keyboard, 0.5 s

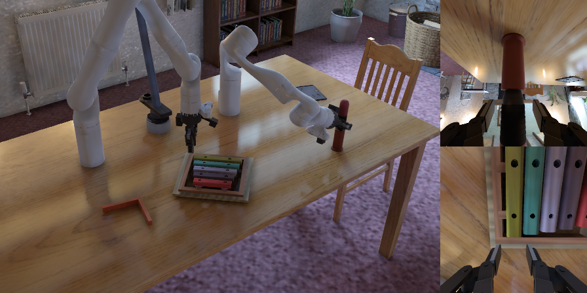R -88 1033 1584, 1 100 0, -12 0 -99, 42. L 478 1002 1700, 59 50 63, -73 0 68, 62. Camera 1126, 1 55 84, 100 -2 0

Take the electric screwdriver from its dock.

L> x43
